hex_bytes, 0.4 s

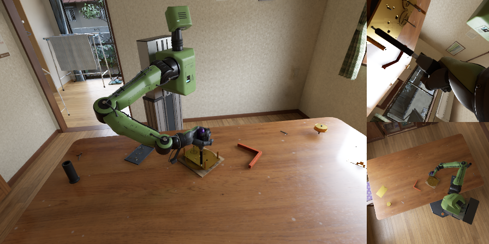R 108 489 669, 97 4 -25, 25 2 97, 0, tips 35 63 103, 20 36 70, 5 35 69, -10 32 63. Base. Camera 1440, -3 51 86, 100 6 0

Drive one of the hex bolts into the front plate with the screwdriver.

7E38027F9800800800FFF8008008008008008008008008008108007FF800800800
